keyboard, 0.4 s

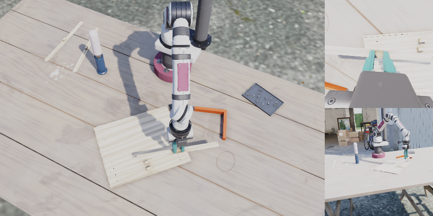R 58 1015 501, 1 100 0, -98 1 -18, 17. Camera 1091, 0 83 56, 100 0 0

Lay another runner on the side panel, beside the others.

> a88 f4 w11 q7 x17
